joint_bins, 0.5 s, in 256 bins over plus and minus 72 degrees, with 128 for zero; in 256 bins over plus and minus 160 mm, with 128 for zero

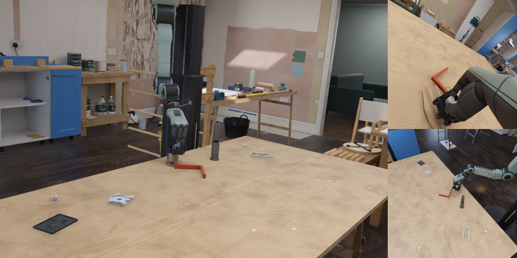R joints -50 11 89 6 -63 -11, 422 462 105, 1 0 -100, 51 86 0, 7, tips 18 39 148, 21 76 149, 9 54 76, -14 51 67. Torso joints 755. Base. Camera 1901 1714 615, -76 -61 -22, -63 77 7

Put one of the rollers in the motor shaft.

128 128 128 128 128 128 44 129 126 128 128 132 128 127 128 138 129 126 137 128 128 128 128
